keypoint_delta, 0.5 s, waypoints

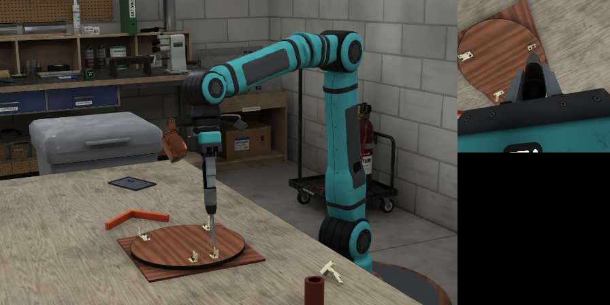R -54 443 1576, 4 98 -19, 24 -19 -95, 31. Camera 644, 0 23 97, 100 2 0

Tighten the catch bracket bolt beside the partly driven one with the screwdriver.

R500506501508494469493506527
